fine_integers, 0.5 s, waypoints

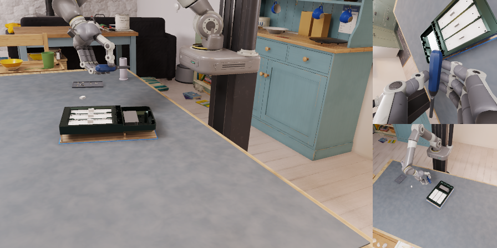R 541 111 193, -38 55 -74, 61 -45 -65, 21, tips 0 -24 175, 30 21 178, 0 21 178, -30 20 177. Base. Camera 809 1403 490, -40 -84 -37, -91 41 5
54064,11093,19281,-22001,-10032,1713,2133,0,-2388,17535,3034,2145,17761,0,2075,17750,-3034,1981,17749,0,0,0

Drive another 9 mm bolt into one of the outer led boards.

55183,21500,21943,-17120,-12114,-2953,666,0,-593,16832,3034,1181,17466,0,1226,17444,-3034,925,17385,1,0,-4
